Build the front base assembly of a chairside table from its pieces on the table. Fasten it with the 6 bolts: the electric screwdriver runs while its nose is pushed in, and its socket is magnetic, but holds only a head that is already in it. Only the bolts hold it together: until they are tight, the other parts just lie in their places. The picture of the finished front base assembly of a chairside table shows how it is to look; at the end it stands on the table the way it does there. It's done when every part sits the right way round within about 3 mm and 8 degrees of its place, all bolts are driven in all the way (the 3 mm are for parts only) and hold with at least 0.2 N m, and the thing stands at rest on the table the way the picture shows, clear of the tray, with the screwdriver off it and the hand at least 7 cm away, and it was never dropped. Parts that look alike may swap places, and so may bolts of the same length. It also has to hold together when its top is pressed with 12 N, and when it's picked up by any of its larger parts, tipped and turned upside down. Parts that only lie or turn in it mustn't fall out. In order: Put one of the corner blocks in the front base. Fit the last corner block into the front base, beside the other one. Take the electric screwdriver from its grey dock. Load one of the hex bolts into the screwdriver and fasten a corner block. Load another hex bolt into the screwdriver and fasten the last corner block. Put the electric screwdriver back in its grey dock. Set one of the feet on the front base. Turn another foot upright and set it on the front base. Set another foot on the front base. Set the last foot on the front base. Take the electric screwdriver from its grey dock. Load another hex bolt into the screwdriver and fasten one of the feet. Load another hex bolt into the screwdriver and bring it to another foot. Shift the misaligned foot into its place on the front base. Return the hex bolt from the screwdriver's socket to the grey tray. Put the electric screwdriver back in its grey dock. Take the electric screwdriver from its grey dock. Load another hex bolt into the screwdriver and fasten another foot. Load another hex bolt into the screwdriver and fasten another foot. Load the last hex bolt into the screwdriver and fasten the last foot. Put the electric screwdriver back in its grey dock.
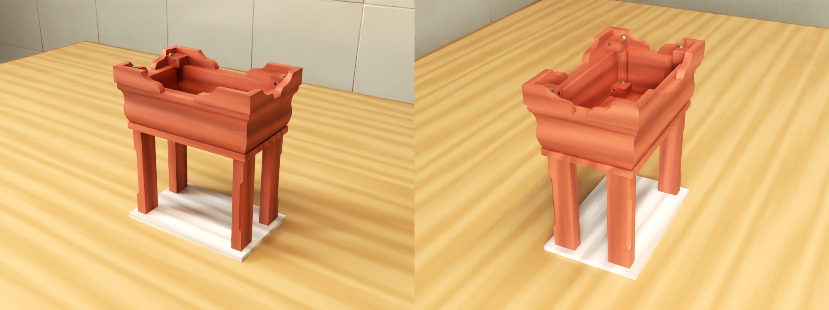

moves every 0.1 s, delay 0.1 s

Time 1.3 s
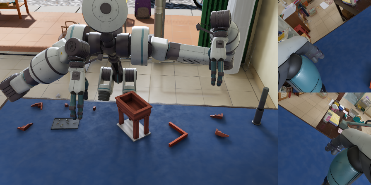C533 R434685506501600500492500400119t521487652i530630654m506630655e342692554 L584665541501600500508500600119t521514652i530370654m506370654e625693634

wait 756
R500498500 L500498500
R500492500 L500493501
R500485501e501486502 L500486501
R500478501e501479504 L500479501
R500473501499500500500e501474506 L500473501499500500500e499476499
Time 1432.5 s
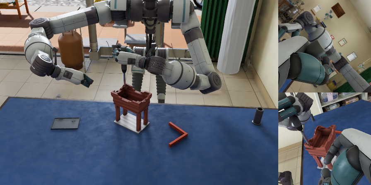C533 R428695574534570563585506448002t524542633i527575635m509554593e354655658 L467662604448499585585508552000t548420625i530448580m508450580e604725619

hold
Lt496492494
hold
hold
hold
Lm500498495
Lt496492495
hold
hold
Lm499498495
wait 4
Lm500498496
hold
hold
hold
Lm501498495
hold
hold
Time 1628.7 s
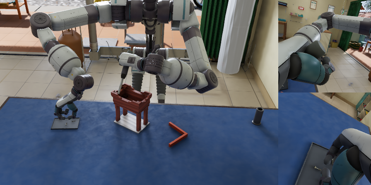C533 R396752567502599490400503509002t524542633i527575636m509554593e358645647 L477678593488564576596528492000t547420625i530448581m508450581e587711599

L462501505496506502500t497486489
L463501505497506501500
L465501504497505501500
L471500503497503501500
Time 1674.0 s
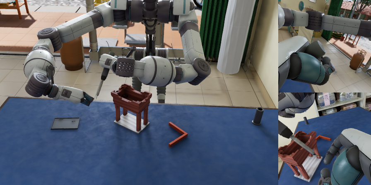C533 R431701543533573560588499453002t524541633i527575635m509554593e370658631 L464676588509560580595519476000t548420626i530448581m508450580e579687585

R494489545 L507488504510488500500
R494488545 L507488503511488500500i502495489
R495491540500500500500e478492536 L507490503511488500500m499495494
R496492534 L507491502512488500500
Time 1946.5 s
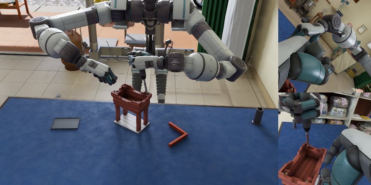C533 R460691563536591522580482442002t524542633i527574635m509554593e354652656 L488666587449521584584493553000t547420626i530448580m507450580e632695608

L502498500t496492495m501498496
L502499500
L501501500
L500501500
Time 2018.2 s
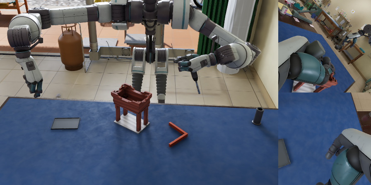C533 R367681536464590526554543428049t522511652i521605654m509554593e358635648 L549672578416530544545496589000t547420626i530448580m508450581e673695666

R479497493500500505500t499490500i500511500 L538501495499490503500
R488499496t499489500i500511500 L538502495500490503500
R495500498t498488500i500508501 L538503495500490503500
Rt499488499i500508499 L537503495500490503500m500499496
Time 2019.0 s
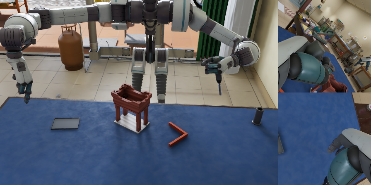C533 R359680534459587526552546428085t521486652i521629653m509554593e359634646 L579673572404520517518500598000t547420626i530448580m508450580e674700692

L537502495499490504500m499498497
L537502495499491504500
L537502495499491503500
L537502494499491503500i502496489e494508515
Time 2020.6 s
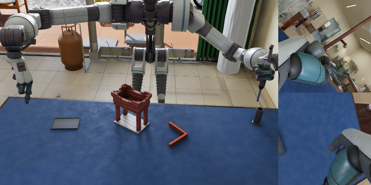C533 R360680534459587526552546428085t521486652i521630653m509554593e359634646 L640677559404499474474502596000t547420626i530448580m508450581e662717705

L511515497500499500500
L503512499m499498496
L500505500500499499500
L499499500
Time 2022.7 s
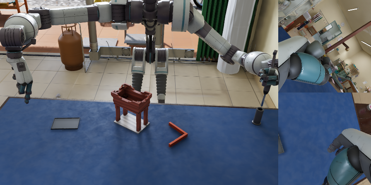C533 R360680534459587526552546428085t521486652i521630653m509554593e359634646 L644684559404498472472503596000t547420626i530448580m508450580e659721705

L499520502
L499524500
L500526499
L500527499m499499497
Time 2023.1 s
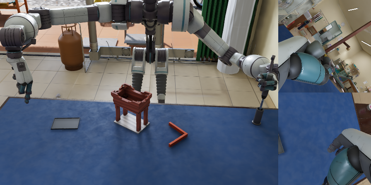C533 R360680534459587526552546428085t521486652i521630653m509554593e359634646 L644694559404498472471503596000t547420626i530448580m508450580e656724706

L500527500
L500526501
L500524501
L500519500e497502501
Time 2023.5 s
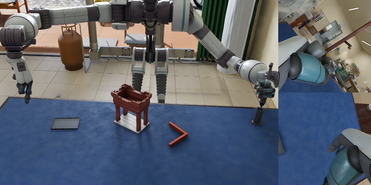C533 R360680534459587526552546428085t521486652i521630653m509554593e359634646 L644705560404497472472503596000t547420626i530448580m507450580e651729706

L500514500m500498497
L500507501
Lm501499497
hold
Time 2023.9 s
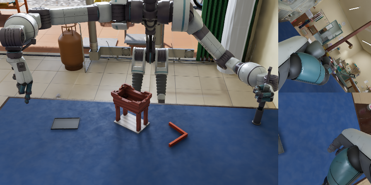C533 R360680534459587526552546428085t521486652i521630653m509554593e359634646 L644709560404498472472503596000t547420626i530448580m507450581e650730706

hold
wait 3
L500501500m500499496
L500503500
L500504500
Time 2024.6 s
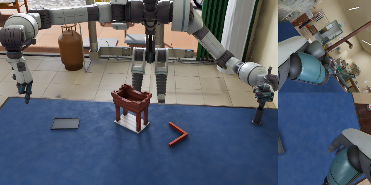C533 R360680534459587526552546428085t521486652i521630653m509554593e359634646 L644709560404498472472503596000t547420626i530448580m508450580e650730706

L500504500
L500504500
L499504501
L499504501
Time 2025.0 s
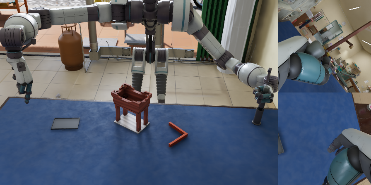C533 R360680534459587526552546428085t521486652i521630653m509554593e359634646 L644711560404498472472503596000t547420626i530448580m508450580e649730706

L500503500m500498497
L500502499
L500502500
hold
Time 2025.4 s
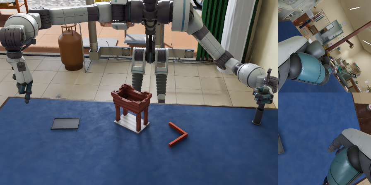C533 R360680534459587526552546428085t521486652i521630653m509554593e359634646 L644712560404498471471502596000t547420626i530448580m508450580e649731706

hold
hold
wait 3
Lt499500501i500501500m500500499
Lt498506506i500506512m500501504
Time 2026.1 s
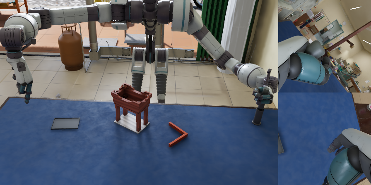C533 R359680534459587526552546428085t521486652i521630653m509554593e359634646 L644713560404498471471502596000t547420626i530448580m508450580e649731706

Lt496525520i500502544m500501522
Lt487557528i501469570m499471560
Lt483569520i501425563m498434567
Lt483563505i501423531m498423546
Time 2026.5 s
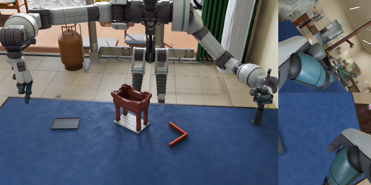C533 R359680534459587526552546428085t521486652i521630653m509554593e359634646 L644712560404498472472503596002t542461653i530438642m507441627e649731706

Lt484539496i499452500m499446513
Lt489519496i499483496m500476500
hold
hold
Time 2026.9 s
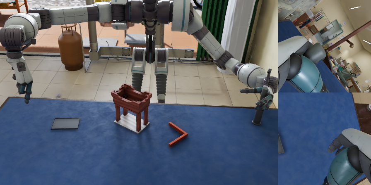C533 R359680534459587526552546428085t521486652i521630653m509554593e359634646 L644712560404498472472503596119t523513652i530371654m506372655e649731706

Lm500499500
hold
L507498502
L516495505
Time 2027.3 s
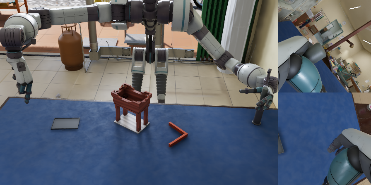C533 R359680534459587526552546428085t521486652i521630653m509554593e359634646 L645712560404498472472503596119t521514652i530370654m506370655e649731706

L519484505
L514471503
L506462502
L502459503e516483504
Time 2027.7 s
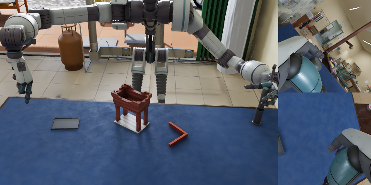C533 R360680534459587526552546428085t521486652i521630653m509554593e359634646 L651702562404499472472502596119t521514652i530370654m506370655e654726706

L500459502
L501461501
L502468500
L502474500
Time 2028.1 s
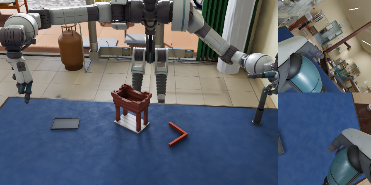C533 R359680534459587526552546428085t521486652i521630653m509554593e359634646 L651687562404499472472502596119t521514652i530370654m506370655e659720707

L502484500
hold
hold
hold
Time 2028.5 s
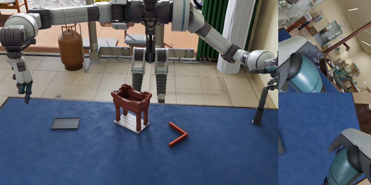C533 R359680534459587526552546428085t521486652i521630653m509554593e359634646 L652683562404499472472502596119t521514652i530370654m506370655e661718706

hold
hold
hold
hold
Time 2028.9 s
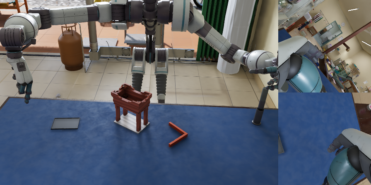C533 R359680534459587526552546428085t521486652i521630653m509554593e359634646 L652683562404499472472503596119t521514652i530370654m506370655e661719706

hold
hold
hold
hold
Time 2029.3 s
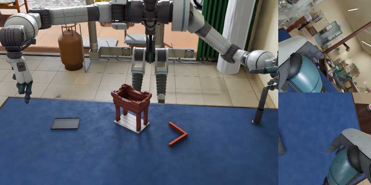C533 R359680534459587526552546428085t521486652i521630653m509554593e359634646 L652683562404499472472503596119t521514652i530370654m506370655e661719706

done
